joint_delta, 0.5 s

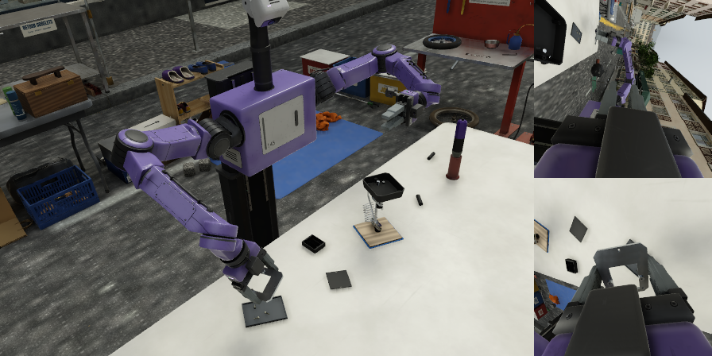R joints 166 68 -4 100 -27 -69 3, 475 -418 899, 16 39 -91, 25 -91 -34, 82. L joints 128 74 54 115 22 -62 17, 443 131 1123, -1 -100 -7, 0 -7 100, 24. Torso joints 687. Base. Camera 1079 -856 1700, -65 52 -55, 67 74 -9

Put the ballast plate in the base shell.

R410577692586631491307491 L461485512508558529422500 T502 B500500500
